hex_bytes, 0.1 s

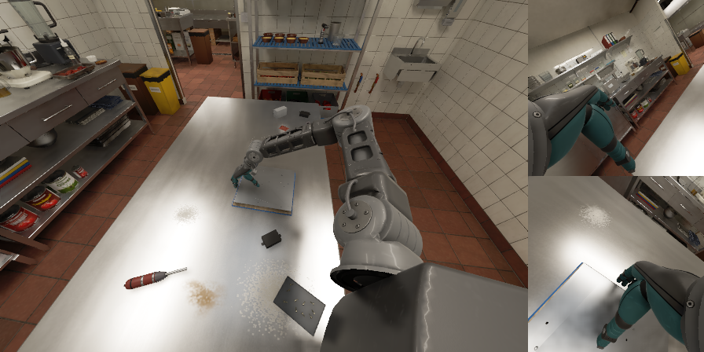R -87 686 535, 24 97 -4, -96 24 17, 96, tips 15 -12 123, 21 106 124, 4 106 125, -12 107 122. L -461 378 -191, -40 86 30, 69 50 -52, 96, tips 15 12 123, 21 -106 124, 4 -106 125, -13 -107 122. Base. Head -73 49. Camera 1485, 0 76 66, 100 0 0

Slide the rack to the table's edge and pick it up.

8087AA825800800800000800800800800800800800800800800800800800800800800800800000800800800800800800800800800800800800800800800800800
